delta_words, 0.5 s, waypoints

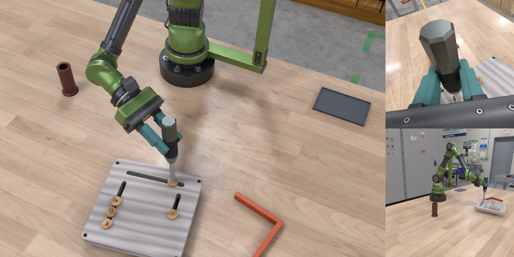R -46 761 587, 68 41 -60, -66 0 -75, 31. Camera 957, 0 77 64, 100 -1 0

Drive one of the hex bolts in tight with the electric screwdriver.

R down 5 tipaway 1 tipleft 1 close 31
